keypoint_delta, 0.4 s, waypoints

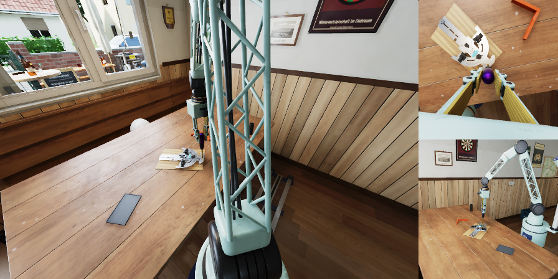R -47 505 695, 0 100 0, 84 0 54, 34. Base. Head -56 37. Camera 1456, 0 60 80, 100 0 0

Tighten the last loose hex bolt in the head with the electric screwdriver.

R496474501529500521471499484
